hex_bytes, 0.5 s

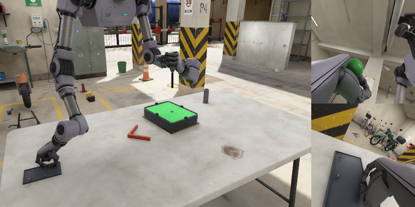R -489 641 854, -3 100 1, -99 -3 13, 0, tips 16 37 107, 22 58 108, 5 44 69, -11 41 61, -27 38 55. L 20 190 1126, -98 -16 -7, -17 74 65, 0, tips 15 -22 123, 19 -28 115, 5 -43 76, -11 -39 74, -26 -36 72. Base. Camera 641, 0 37 93, 100 1 0

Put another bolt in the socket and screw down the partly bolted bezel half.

7F47FB7FF800800800F718017DA81B7FD8088118008008277FF7F88207FF7FB81E800800800800800800FFF800800800800800800800800800800800800800800800800800800
